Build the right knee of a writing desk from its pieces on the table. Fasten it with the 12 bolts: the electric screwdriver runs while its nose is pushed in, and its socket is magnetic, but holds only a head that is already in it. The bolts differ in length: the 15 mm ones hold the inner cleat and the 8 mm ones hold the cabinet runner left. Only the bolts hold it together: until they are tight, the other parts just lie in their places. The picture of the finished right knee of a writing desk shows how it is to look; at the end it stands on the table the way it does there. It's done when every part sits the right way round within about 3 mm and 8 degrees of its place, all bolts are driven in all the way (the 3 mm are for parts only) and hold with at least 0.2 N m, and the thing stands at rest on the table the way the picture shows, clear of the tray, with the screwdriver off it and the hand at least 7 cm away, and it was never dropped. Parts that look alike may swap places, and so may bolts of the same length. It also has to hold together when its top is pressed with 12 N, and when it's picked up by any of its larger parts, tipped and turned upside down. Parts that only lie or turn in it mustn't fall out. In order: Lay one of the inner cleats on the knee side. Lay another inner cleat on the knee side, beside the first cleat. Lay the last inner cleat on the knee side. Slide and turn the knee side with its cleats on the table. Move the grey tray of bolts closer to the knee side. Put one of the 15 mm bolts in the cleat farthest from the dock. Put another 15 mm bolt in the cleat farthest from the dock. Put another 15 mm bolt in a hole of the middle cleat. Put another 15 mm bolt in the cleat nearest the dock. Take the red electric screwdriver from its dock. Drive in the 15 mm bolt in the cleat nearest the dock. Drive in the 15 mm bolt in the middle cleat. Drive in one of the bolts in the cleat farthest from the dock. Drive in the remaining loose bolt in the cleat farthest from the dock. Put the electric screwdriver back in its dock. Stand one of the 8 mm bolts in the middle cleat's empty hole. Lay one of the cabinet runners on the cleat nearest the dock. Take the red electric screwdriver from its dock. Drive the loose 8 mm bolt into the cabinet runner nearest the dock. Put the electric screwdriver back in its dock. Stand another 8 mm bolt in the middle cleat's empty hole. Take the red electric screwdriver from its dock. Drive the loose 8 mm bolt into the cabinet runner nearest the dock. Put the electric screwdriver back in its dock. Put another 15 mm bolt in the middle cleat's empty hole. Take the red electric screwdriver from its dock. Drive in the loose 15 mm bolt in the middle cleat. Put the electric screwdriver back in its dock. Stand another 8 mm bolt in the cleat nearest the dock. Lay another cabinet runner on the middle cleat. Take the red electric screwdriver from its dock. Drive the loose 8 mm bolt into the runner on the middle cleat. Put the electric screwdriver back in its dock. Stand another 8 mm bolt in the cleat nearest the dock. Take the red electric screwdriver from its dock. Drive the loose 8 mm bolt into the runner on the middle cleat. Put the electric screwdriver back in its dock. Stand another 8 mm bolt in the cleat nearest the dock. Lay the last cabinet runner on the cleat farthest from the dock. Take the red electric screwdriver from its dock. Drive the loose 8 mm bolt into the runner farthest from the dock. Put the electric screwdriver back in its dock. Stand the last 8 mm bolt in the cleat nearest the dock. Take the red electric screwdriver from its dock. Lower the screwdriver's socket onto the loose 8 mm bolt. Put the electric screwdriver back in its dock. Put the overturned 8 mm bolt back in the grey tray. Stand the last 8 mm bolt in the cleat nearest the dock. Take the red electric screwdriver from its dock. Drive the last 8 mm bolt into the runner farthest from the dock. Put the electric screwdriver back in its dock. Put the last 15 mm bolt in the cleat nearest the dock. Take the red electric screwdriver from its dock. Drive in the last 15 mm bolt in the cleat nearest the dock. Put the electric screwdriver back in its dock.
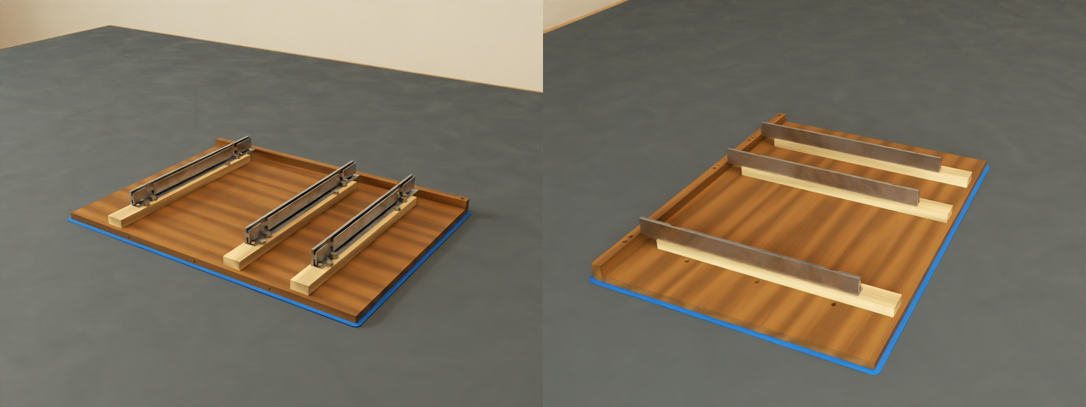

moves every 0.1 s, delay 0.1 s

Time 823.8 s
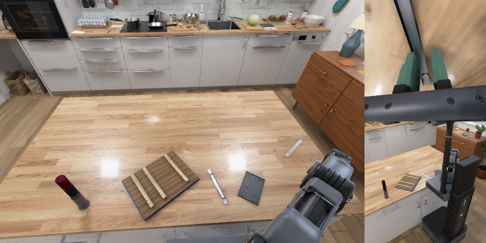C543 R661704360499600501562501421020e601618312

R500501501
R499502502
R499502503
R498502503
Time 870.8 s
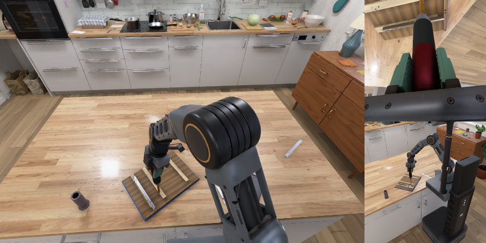C543 R472658347480597485562500422034e515553301

R499486499
R499479499
R495480492
R487489482
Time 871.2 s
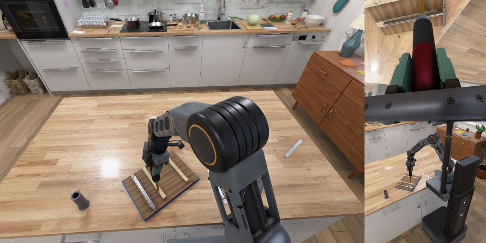C543 R471651346479597485562501422034e517551299

R481496472
R480497467
R486500474
R494506486
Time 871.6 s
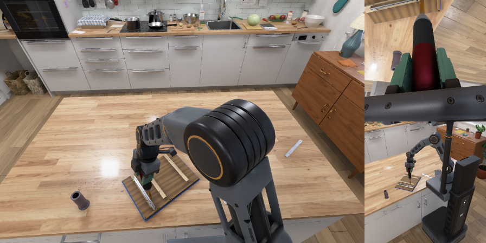C543 R464649334480597485562501422034e516548292

R499509496
R501507500
R501504500
hold
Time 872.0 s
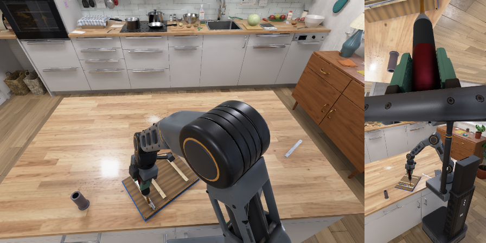C543 R463653332479597484562501422034e515548292

hold
hold
hold
hold
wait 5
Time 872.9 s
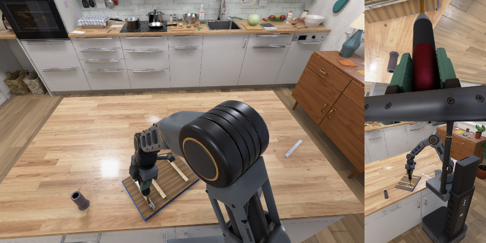C543 R463653332479597484562501422034e514549292

hold
hold
hold
hold
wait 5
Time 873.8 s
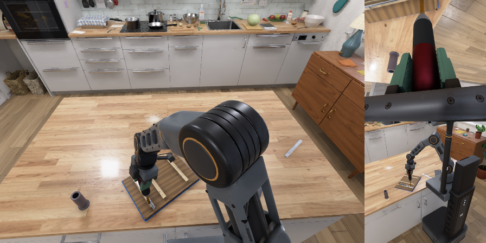C543 R463653332479597484562501422034e514549292

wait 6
R501500501
R501502502
R501502502
R501501501
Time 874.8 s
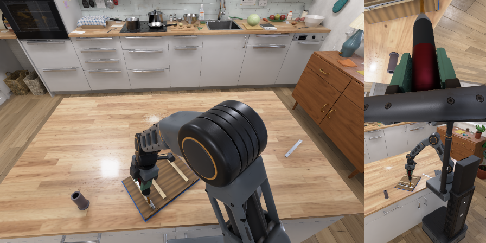C543 R463654333480597484562500422034e514549293

R501501501
hold
R501500500
R501500500
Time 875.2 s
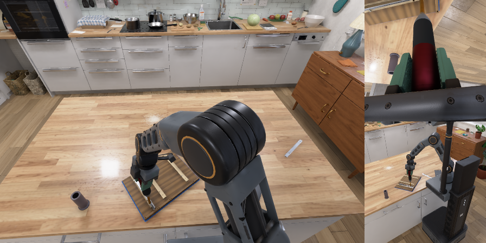C543 R463655333479597484562501422034e514549293

R501500500
R500501500
hold
R500500500
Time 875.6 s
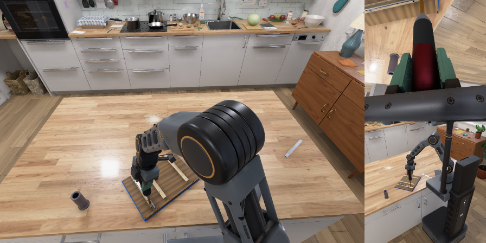C543 R463656333479597484562501422034e514549294

hold
hold
R500499501
R500500501
hold
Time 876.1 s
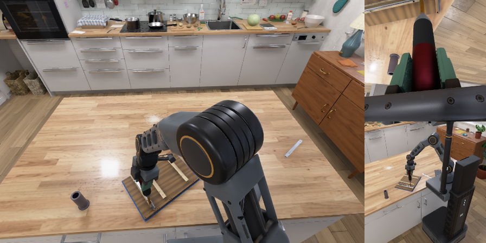C543 R463656333479597484562501422034e513550294

hold
R501499499
hold
R500500500
hold
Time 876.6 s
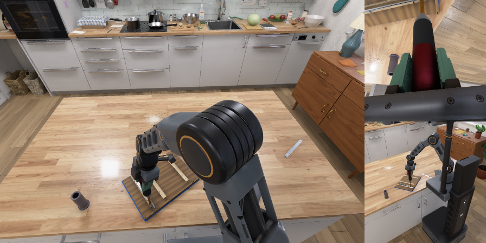C543 R464656333479597484562501422034e513550294

R500500500
R500500500
hold
R500499500
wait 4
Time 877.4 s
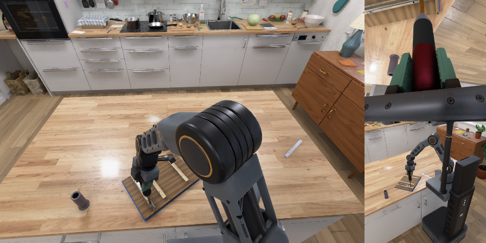C543 R463657333480597485562500422034e513550294

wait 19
R500500500
R500501500
R501502500
R500503500
R500503500
R500503500
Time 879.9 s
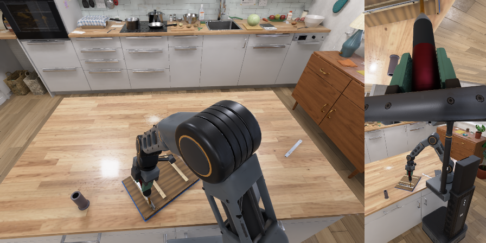C543 R463657333480597484562500422034e513550295

R500503500
hold
hold
hold
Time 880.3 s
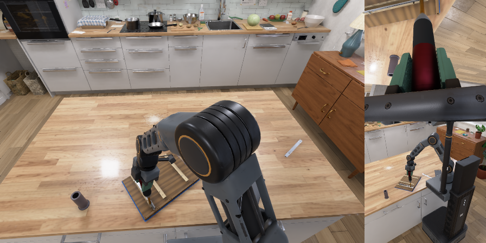C543 R463657333480597484562500422034e513550295

hold
hold
hold
hold
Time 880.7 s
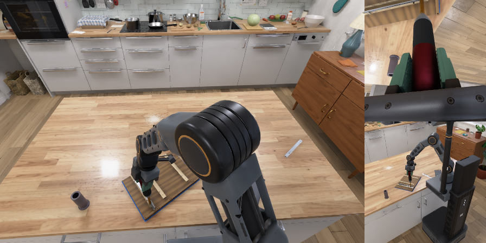C543 R463657333480597484562500422034e513550295

R500503500
hold
hold
hold
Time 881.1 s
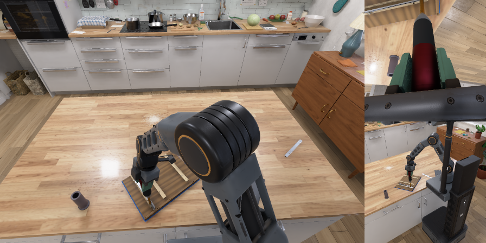C543 R463658333480597484562500422034e513550295

R500503499
hold
hold
R500503500
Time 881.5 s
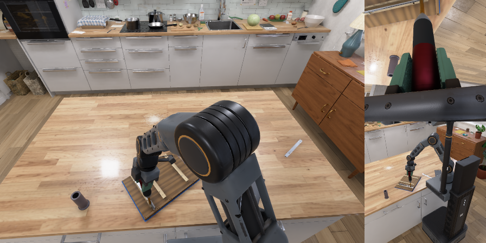C543 R463658333480597485562501422034e512550295

hold
hold
R500503500
hold
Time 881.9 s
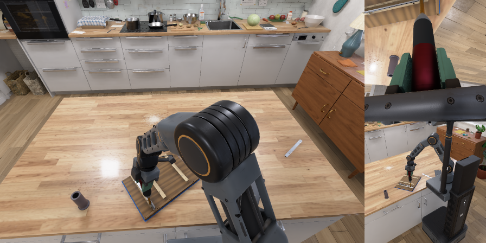C543 R463658333479597484562500422034e512551295

hold
hold
hold
R500503499
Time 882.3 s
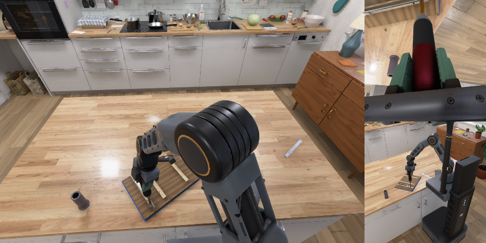C543 R463658333479597484562500422034e512551295

hold
R500504499
hold
hold
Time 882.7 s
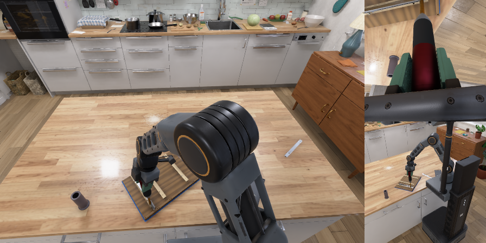C543 R463658333480597485562501422034e512551295

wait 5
R500503500
R500501500
R500499500
R500499500
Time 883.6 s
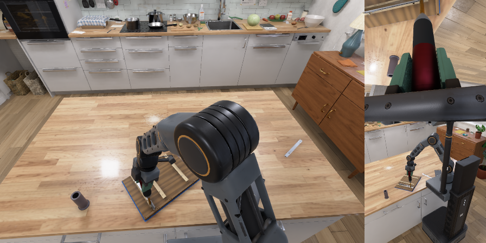C543 R463658333480597484562500422034e512551295

R500499500
hold
hold
hold
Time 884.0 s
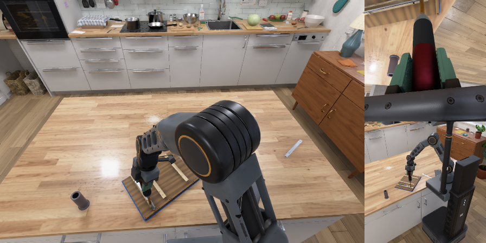C543 R463658333480597484562500422034e513550295

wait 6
R500498500
R500496500
R500494500
R500494500
R500496500
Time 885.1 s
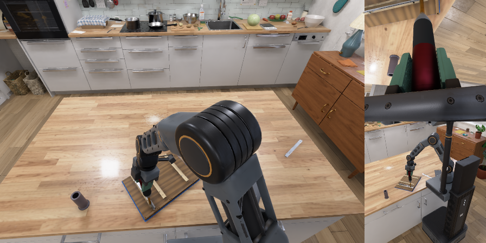C543 R463657333480597484562500422034e513550294

hold
R500498500
hold
hold
hold
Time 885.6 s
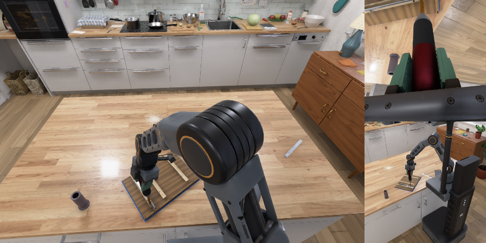C543 R463656333479597484562501422034e513550294

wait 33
R500496500
R500489499
R496483499
R484483500
R470485501500501500500
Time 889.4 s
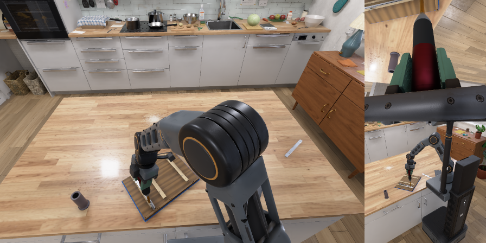C543 R463652333480597484562500422034e514548292

R460487501500503499500
R456486501500505499500
R456486501499508498500
R457486500498511497500
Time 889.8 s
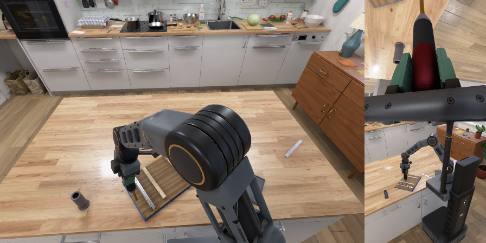C543 R447646333480597485559499419034e508551293

R455485499498513497500
R453483499499514497500
R454483501500515497500
R454483502501516498500
